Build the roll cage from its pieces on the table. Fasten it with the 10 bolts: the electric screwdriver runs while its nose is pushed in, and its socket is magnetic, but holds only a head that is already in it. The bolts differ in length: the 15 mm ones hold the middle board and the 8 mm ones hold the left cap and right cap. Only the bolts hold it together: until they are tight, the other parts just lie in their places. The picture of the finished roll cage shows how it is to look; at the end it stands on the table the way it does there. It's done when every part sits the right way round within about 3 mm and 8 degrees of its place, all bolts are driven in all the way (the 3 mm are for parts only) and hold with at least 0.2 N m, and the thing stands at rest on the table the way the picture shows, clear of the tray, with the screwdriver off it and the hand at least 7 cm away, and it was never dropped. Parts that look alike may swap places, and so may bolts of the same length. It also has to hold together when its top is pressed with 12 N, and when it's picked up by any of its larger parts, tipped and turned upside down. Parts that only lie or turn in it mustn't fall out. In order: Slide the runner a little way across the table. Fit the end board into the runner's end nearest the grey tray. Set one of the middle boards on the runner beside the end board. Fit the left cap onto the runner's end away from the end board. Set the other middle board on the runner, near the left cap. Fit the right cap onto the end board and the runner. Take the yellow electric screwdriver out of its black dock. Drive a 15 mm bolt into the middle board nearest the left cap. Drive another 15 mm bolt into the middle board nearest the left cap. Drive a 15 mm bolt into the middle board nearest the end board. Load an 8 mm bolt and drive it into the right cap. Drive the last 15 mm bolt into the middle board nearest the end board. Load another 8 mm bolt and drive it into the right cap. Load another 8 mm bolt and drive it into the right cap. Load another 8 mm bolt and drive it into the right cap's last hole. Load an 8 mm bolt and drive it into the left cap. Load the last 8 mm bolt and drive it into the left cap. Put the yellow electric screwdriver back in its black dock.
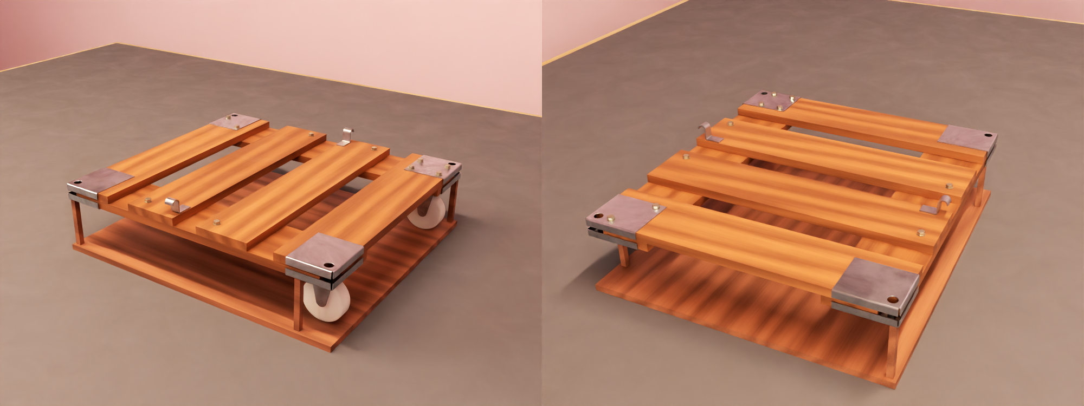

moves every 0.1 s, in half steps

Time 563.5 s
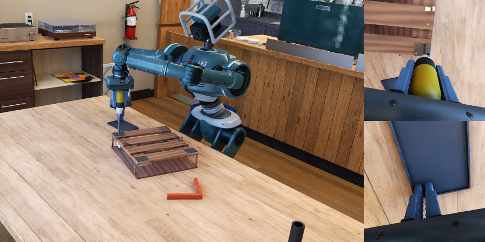C521 R434701749499600500431500428006e427623820 L445648661500600501407500464035e519604654

hold
L502500499
L500500500
hold
hold
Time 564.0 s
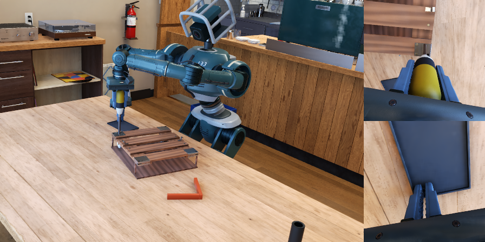C521 R434701749499600500431500428006e427623820 L445648661500600501407500464035e519604654

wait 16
L498494501
L498490501
hold
L499496502
